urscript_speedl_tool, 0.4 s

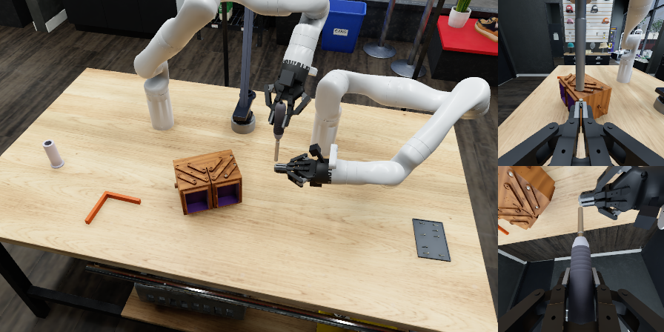R 89 660 850, -29 76 -59, 90 0 -44, 29. L 110 850 846, -97 14 22, 22 0 97, 2. Camera 1046, 1 70 71, 100 -1 0

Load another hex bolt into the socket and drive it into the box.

speedl(in_tool([0.018, -0.002, 0.021, 0.00, 0.00, 0.00]), a=5) # right
rq_move(255) # right
speedl(in_tool([0.000, 0.000, 0.000, 0.00, 0.00, 0.00]), a=5) # left
rq_move(253) # left
